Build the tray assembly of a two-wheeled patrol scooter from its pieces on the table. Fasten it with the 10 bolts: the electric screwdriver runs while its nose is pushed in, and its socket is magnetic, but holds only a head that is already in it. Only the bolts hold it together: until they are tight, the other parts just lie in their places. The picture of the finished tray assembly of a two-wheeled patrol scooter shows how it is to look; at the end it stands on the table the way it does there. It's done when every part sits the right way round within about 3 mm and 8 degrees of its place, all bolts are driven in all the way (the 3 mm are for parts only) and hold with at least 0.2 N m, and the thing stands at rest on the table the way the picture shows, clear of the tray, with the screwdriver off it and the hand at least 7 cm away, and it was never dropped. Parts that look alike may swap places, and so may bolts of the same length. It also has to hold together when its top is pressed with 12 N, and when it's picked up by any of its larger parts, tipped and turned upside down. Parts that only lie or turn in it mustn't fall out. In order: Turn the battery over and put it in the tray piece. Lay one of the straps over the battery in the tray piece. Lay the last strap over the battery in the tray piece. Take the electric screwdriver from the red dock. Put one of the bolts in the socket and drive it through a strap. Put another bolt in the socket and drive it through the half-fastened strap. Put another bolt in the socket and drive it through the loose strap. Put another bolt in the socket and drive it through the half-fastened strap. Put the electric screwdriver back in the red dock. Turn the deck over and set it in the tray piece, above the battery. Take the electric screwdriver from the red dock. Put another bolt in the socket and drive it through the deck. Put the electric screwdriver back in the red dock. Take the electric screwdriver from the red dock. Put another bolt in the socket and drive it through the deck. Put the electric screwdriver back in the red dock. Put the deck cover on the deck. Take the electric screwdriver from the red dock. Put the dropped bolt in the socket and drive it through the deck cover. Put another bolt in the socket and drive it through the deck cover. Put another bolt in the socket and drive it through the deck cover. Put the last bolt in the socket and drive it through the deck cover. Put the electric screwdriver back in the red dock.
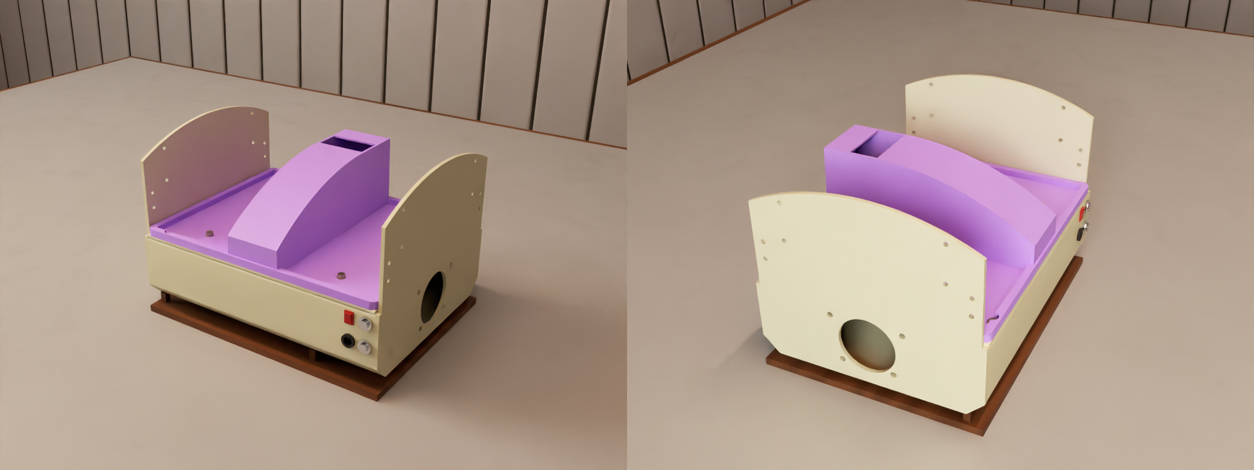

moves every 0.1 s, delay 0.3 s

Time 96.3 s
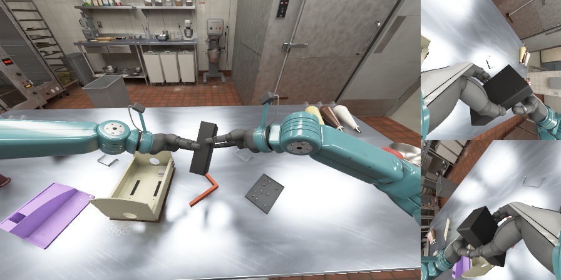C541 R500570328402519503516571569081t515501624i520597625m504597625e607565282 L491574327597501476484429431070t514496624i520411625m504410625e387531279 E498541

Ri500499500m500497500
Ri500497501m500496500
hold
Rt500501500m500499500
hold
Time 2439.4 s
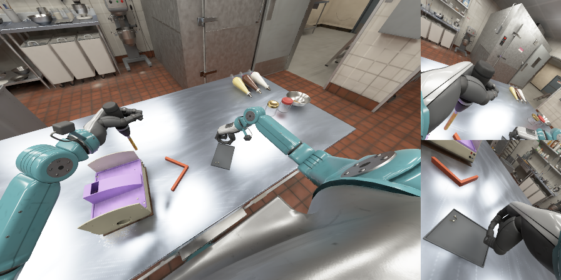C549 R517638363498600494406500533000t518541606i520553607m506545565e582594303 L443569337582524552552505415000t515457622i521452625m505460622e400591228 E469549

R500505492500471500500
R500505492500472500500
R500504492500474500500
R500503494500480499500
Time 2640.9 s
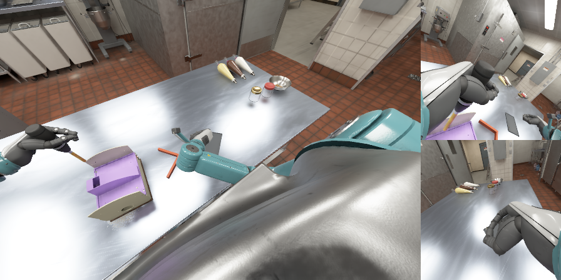C555 R484626348459565564587506550000t519541605i520554607m506544565e551610285 L395585315593522530529507405000t515456622i521453625m505460621e394584217 E464555

R463487499510474514500e516490521 L544490521
R458495499508474515500 L543488521
R455501499507474516500 L543487523
R456504499506473517500e492502499 L543488523500499501500
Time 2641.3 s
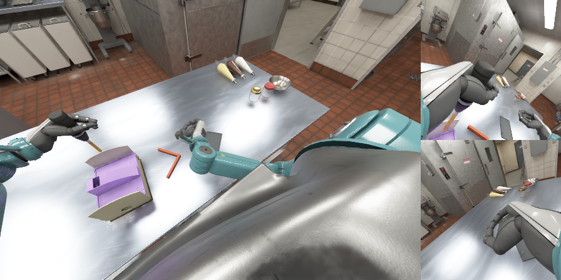C555 R471611347425542552557502582000t519541605i520554607m506544565e562608290 L412580324592522531530506405000t515456622i521453625m505460621e397587220 E464555

R462506498504475516500e486509485 L540489521
R474512498502479513500e482512476 L532490518500499500500
R482515500502482511500 L525491517
R486521502501483510500 L524492516
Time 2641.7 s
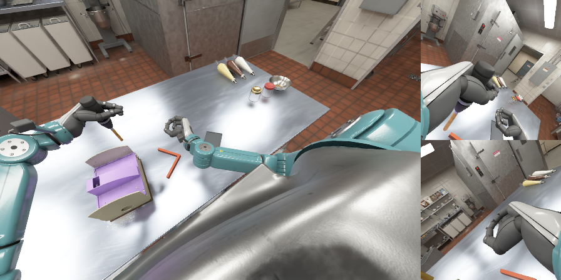C555 R451609345404517522522500598000t519541605i520554607m506544565e562606295 L431575334592522532531506405000t515456622i521453625m505460621e401587226 E464555

R491529502499483509500i500498499e450509459 L525492515500499501500e506494514
R496535499497483509500e462500490 L526493513
R499528501498484511500 L526493513
R500523502499486510500e483493527 L523494513499499500500
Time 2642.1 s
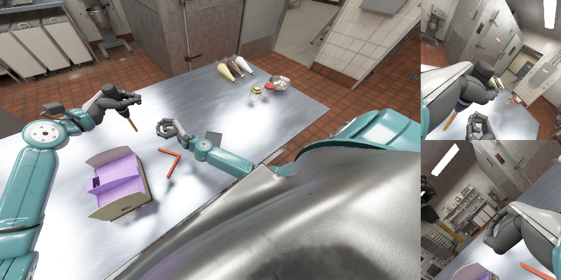C555 R442612344400502497497498600000t519541605i520553607m506544565e549611282 L442571341592522532532506405000t515456622i521453625m505460621e405586234 E464555

R501516501499490507500 L516496509
R501508500
L502498500
R500500500
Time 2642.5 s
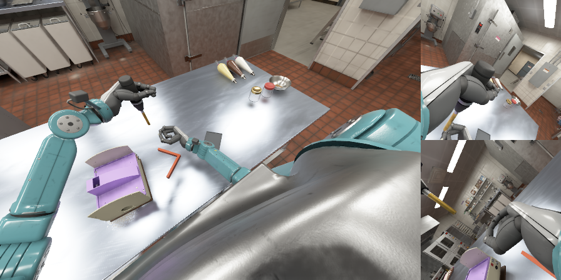C555 R441626343406485471471498596000t519541605i519553607m506544565e536610284 L454568347592522533533506406000t515456622i521453625m505460621e409584240 E464555

hold
hold
hold
hold
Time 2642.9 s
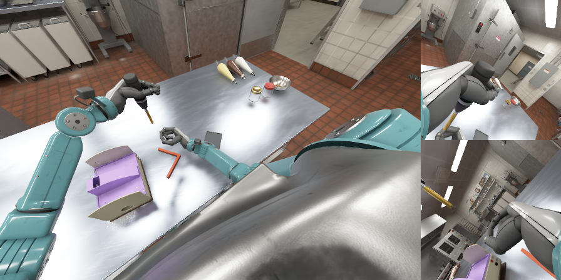C555 R441628344407483467467498594000t519541605i519553607m506544565e535609287 L456568348592522533533506406000t515456622i521453625m505460621e410584241 E464555

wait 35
L499502501500498501500
Rt500502499 L497506502500495501500
L497509503500492501500
L498510504500490501500
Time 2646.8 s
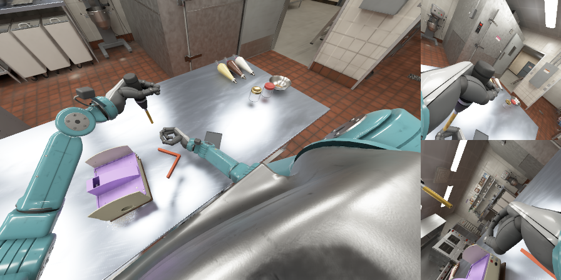C555 R441628344407483467467498594000t519541605i519553607m506544565e535609287 L456568348592522534533506406000t515456622i521453625m505460621e410584241 E464555

L499511504500490500500
L499511504500490500500
L498511504500489501500
L499511504500489501500
